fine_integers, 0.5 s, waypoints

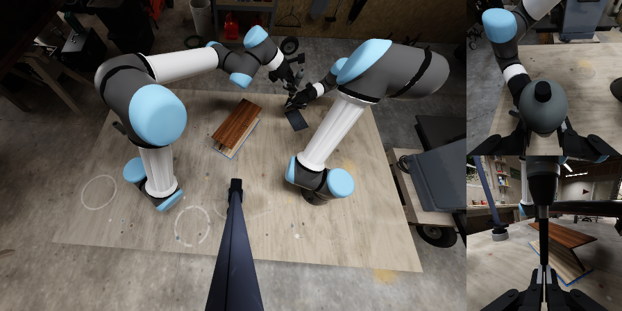R 492 -261 150, -50 85 -17, 86 50 0, 2. L 479 -232 302, 0 -73 -68, -100 2 -2, 31. Camera -103 4 839, 37 3 -93, 7 -100 0
49238,-26080,15002,-8993,-15578,-7572,186,47888,-23159,30171,17198,-17619,7674,3102

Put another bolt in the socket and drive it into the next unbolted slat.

49240,-26080,14997,-8959,-15560,-7606,1686,47886,-23162,30174,17195,-17618,7673,1022
